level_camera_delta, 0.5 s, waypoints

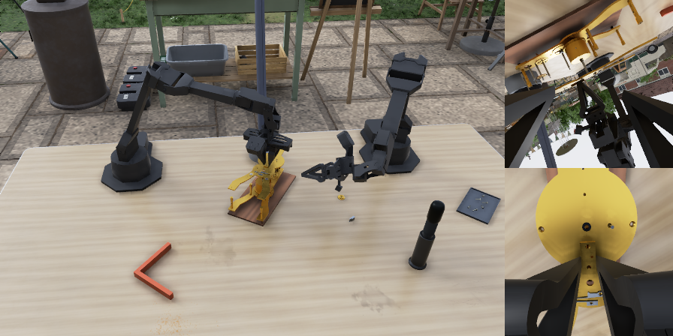R 49 799 1085, -1 100 0, 90 1 -43, 13. L 173 778 1008, -89 33 32, -45 -49 -75, 66. Camera 918, 0 60 80, 100 0 0

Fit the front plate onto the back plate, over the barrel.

R501504499500501498490 L500500500499500500500
